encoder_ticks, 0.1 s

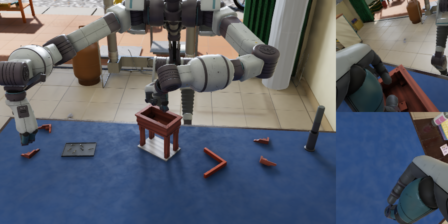R joints 105 38 -53 51 62 -92 -32, 906 -484 1032, -28 -36 -89, 76 48 -43, 0, tips 21 46 153, 25 71 155, 8 55 93. L joints 108 28 -83 94 122 -85 -66, 605 -33 987, -13 6 -99, 67 74 -4, 14, tips 24 -34 133, 26 -83 135, 8 -54 93. Torso joints 439. Base. Camera 1868 103 1803, -83 -6 -55, -7 100 0
3245,2483,1442,2623,2755,998,1685,0,21,46,153,25,71,155,8,55,93,3279,2371,1109,3114,3434,1085,1295,14,24,-34,133,26,-83,135,8,-54,93,439,0,0,2048

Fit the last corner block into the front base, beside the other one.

3244,2483,1442,2622,2755,999,1685,0,21,46,153,25,71,155,8,54,94,3279,2371,1101,3113,3434,1091,1290,15,24,-33,134,25,-83,135,8,-54,93,439,0,0,2048
